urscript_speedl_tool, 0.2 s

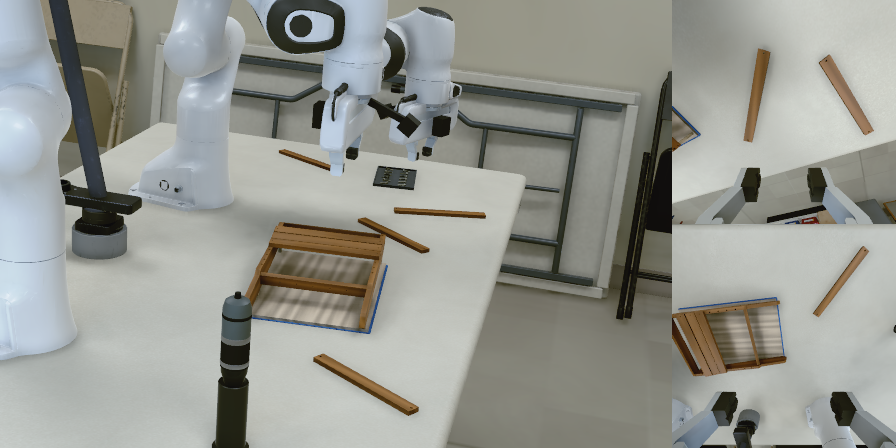R 50 457 1561, 0 100 0, -25 0 -97, 80. L 217 581 2073, 0 100 0, 60 0 80, 40. Camera 751, 3 34 94, 100 -8 0

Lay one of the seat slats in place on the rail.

speedl(in_tool([0.000, 0.000, 0.000, 0.00, 0.00, 0.00]), a=5) # right
rq_move(0) # right
speedl(in_tool([0.091, 0.082, 0.197, 0.01, 0.01, 0.51]), a=5) # left
rq_move(128) # left
